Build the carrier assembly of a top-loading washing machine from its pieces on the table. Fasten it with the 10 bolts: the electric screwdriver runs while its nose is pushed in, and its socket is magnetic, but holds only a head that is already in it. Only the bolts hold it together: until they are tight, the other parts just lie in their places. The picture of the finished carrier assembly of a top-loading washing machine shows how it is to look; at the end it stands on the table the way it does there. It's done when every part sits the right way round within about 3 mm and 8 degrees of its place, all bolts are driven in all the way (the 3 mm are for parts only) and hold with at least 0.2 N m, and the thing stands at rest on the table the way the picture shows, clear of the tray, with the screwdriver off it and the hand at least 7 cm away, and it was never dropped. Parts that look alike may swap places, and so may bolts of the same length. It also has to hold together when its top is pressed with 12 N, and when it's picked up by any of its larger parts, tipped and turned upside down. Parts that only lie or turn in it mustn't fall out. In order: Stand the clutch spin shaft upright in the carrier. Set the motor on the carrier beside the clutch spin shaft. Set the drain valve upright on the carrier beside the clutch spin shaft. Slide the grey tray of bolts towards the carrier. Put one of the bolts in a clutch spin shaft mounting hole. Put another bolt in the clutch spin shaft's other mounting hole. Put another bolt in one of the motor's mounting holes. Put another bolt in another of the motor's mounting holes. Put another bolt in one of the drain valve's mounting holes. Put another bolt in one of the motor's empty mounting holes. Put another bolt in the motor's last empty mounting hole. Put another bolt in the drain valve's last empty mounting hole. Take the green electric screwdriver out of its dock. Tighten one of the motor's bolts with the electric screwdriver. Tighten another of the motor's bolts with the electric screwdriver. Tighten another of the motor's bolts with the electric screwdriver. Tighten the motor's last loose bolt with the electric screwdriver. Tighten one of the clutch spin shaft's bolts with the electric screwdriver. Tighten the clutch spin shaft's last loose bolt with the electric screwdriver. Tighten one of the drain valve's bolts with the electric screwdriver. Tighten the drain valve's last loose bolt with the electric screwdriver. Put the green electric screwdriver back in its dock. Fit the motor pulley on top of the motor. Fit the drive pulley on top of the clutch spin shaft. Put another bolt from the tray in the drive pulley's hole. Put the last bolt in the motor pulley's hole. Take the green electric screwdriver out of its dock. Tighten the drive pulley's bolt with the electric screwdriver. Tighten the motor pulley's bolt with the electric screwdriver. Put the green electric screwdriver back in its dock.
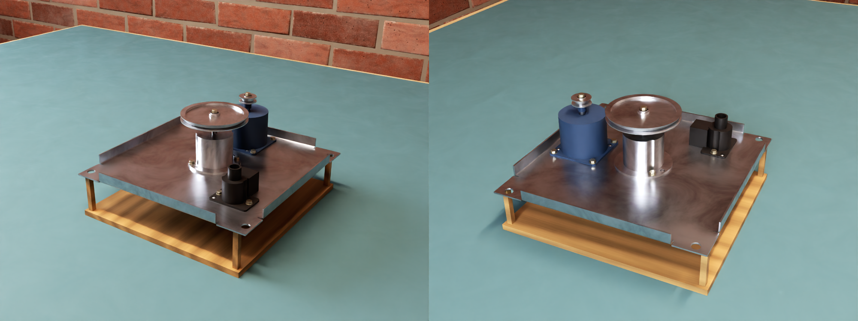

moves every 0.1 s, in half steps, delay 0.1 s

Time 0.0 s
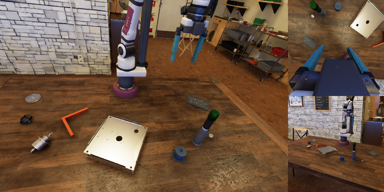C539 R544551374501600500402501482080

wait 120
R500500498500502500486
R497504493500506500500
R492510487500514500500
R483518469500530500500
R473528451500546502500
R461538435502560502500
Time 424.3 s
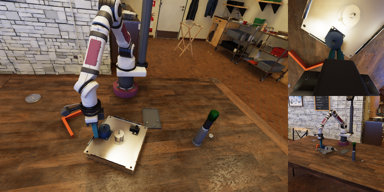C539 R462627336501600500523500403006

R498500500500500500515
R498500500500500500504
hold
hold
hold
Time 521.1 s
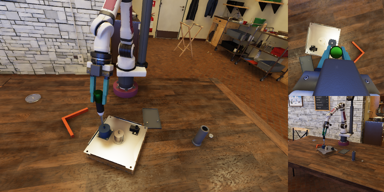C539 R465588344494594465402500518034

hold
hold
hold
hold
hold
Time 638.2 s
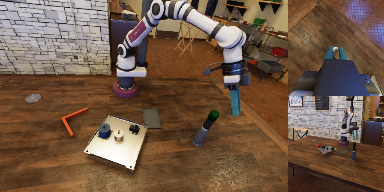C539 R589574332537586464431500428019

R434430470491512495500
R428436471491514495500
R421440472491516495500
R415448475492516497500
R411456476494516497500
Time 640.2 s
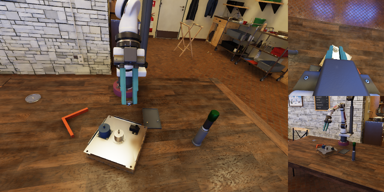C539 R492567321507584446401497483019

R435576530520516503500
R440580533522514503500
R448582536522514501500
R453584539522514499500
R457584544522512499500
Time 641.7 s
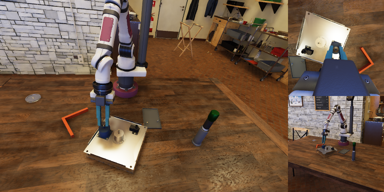C539 R469612338499597474400500502019

R500500500
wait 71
R500500500504500501500
R500502500512500500500
R500504498520502499500
R498506498524502500500
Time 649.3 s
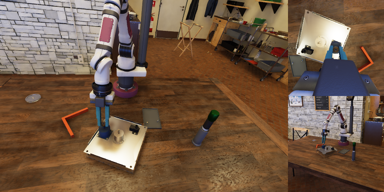C539 R469613337500598482400500502019

R498506500526500500500
R498508500522500499500
R498508500514500500500
R500508500
R502506500
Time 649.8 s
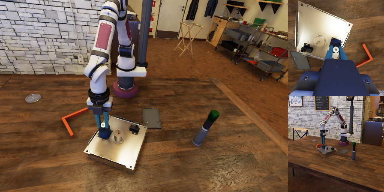C539 R469615337500600498400500502019

hold
R504504501
R502504502
R500504502
R496504501
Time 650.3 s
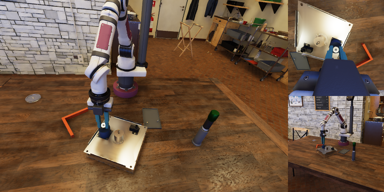C539 R469615337499600498400500502019

hold
R498504502
R500504502
R502504502
R504504503
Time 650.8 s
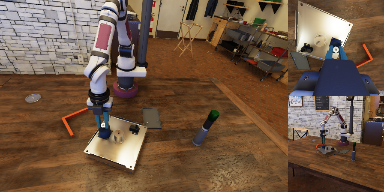C539 R469615337500600498400500502019

R502504502
R499504504
R497504504
hold
hold
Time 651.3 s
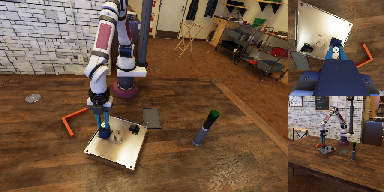C539 R469615338500600498400500502019

R501504504
R503504505
hold
R502504502
R500504502
R497504504
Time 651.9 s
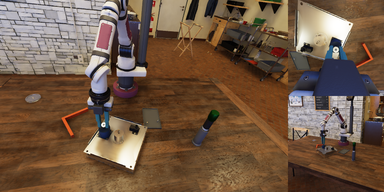C539 R469615338499600498400499502019

hold
hold
R499502504
R499504504496500501500
R499504504490500500500
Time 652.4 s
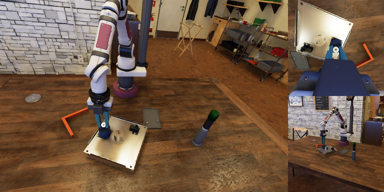C539 R469615338500600497400500502019

R500502502484500500500
R500502502484500500500
R500502502484500502500
R500502502484500502500
R500502502486500500500
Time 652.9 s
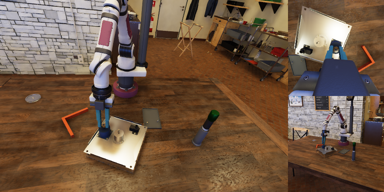C539 R469615338499598479400500503019

R500502502490500500500
R500500502494500501500
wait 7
R500500502
R500504502
R500506502
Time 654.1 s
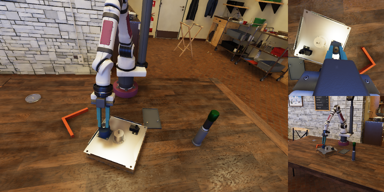C539 R469615338499596473400500503019

R500508500
hold
hold
hold
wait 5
R500504500502500500515
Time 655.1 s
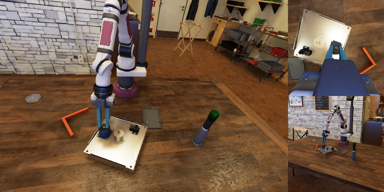C539 R469616338499596474400500503019

R500504500502500500509
R500504500
hold
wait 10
R500498500504500501500
R500496502512500500500
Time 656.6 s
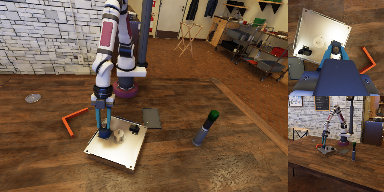C539 R469616338499597475400500503028

R500494502520500499500
R500492502524500500500
R500488502526500500500
R499490504524500500500
R499492504516500498500
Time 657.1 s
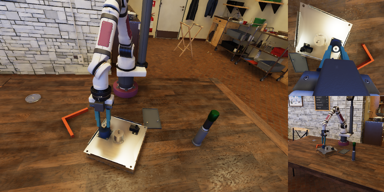C539 R469614339499600494400500502028

R500496502508500499500
hold
hold
R500500500500500500479
hold
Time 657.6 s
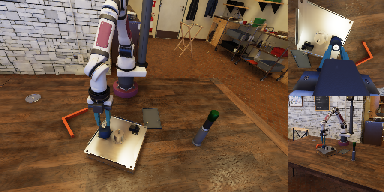C539 R469613339500600500400500502028

hold
hold
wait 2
R500502500
R500504500
R500506500
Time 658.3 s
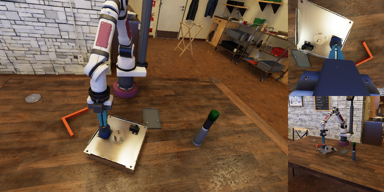C539 R469614339500600500400500502004

R500506500
R500506502
R500504502
R500506500
hold
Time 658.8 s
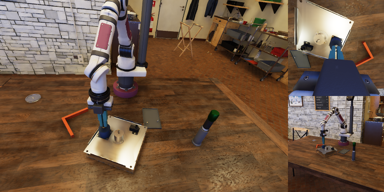C539 R469615339500600500400500502005

hold
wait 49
R498502500
R498500500
R490492498498502500500
R480484499498506500500
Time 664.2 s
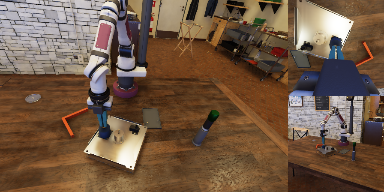C539 R468614339500600500400500503004

R458484496500510500500
R434492492500516500540
R414502493498522502540
R404510495498524502540
R400514503498526502540
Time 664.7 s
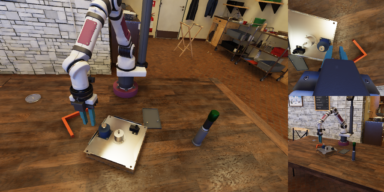C539 R450613338501600499402501519036

R399512509497526504540
R399510515497526504530
R398512521498524502500
R399512525498524502500
R403508527499524504500
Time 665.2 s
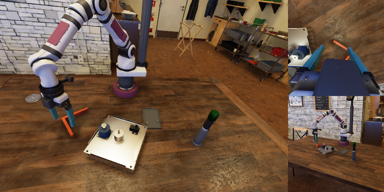C539 R424616342500600497409502541080

R402508531499524504500
R402510533499524504500
R405508540497524504500
R408508546497524504500
R409506553499524504500
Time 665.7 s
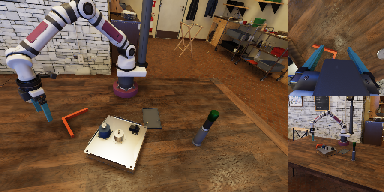C539 R401618351498600496419501558080

R411506555499522504500
R414508560499522504500
R417510564499522504500
R421510569499522504500
R426508572499522504500
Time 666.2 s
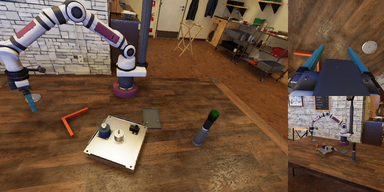C539 R376620369496600495434501575080

R430508574500522502500
R431508578502522502500
R435510581501522504500
R439508582499522504500
R446508575499518504500
